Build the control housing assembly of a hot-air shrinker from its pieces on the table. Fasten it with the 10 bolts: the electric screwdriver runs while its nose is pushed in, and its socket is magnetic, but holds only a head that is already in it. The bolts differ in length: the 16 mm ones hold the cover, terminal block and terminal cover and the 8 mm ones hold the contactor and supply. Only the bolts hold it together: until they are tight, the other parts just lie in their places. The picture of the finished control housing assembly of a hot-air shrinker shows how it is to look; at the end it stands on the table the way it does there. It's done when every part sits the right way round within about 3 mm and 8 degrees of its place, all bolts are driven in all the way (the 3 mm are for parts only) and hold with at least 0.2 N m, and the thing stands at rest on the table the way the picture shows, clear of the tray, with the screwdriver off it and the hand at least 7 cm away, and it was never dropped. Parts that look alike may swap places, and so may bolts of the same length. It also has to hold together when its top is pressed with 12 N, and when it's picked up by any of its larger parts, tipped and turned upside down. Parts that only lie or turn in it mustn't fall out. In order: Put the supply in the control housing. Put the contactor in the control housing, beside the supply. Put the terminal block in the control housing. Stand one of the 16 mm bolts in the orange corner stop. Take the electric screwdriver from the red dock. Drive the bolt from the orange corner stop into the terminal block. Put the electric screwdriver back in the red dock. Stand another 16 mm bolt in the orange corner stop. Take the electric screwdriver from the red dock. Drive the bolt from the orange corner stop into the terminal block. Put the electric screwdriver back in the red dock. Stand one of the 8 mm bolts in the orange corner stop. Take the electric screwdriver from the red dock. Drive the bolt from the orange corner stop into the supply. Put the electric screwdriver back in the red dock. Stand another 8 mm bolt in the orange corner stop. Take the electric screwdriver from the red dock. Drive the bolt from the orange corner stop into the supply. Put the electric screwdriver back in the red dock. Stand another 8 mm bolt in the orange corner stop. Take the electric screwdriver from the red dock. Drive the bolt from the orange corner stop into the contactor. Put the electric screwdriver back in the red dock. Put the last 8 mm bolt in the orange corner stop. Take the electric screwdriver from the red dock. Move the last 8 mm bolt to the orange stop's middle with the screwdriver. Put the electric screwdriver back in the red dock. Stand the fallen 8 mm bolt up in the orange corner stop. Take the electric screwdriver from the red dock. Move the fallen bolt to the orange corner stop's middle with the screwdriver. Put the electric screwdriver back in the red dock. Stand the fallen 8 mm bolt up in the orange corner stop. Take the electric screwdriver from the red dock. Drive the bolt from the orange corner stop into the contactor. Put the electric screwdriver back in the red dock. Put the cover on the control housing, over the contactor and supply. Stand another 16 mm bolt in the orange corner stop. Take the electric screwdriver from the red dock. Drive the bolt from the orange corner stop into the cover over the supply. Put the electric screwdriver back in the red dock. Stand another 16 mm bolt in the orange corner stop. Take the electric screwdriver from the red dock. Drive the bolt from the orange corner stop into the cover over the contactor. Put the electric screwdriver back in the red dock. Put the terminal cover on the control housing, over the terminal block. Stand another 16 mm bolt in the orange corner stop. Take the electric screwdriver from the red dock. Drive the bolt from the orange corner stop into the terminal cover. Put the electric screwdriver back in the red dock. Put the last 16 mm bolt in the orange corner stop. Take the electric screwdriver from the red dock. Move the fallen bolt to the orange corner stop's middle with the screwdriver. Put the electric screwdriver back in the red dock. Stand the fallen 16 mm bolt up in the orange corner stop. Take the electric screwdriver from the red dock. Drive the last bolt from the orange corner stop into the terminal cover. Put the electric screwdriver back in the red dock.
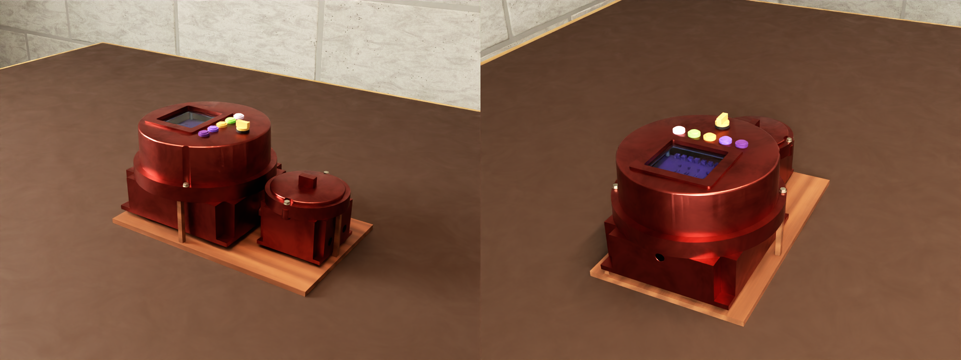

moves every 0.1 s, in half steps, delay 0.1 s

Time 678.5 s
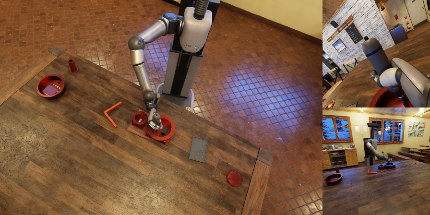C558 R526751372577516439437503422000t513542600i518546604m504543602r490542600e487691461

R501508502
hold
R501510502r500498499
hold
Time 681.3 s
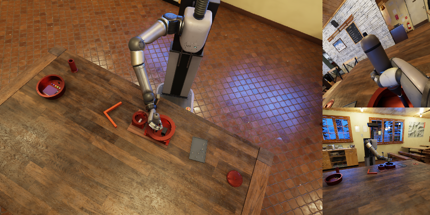C558 R526753372577517439438502422000t513542601i518546604m504543602r490542601e488692461

Ri499479488
hold
Re519490486
hold
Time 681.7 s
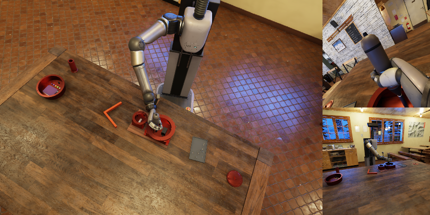C558 R526753372577517438437502422000t513542601i518546604m504543602r490542601e488692461

hold
hold
hold
Rt506517491
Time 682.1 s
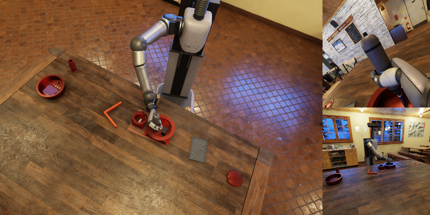C558 R526753372577517438437502422000t513542601i518546604m504543602r490542601e490690459

hold
hold
hold
hold
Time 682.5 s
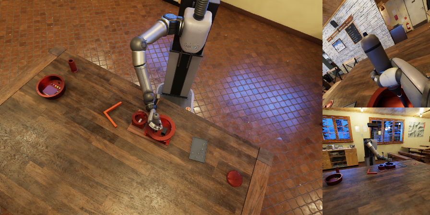C558 R526753372577517438437502422000t513542601i518546604m504542602r490542601e490690459

hold
Rr500498500
hold
Rr500499500
Ri499478488r500501500
Rr500502500
Rr501500500
Rr501497499
hold
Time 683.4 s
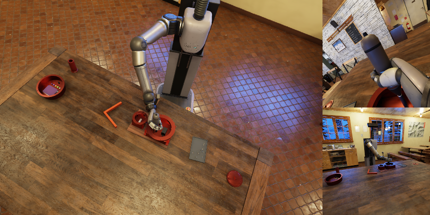C558 R526753372577517438437502422000t513542601i517546604m504542602r490543601e490690459

hold
Ri499478487r500499499
hold
hold
hold
hold
Rr500500501
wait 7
Rr500499499
hold
hold
Rt506516491r500498499
hold
Rr500499500
Rt507516492
hold
hold
hold
Rt506517491
R502498503
R503494501
R503488501
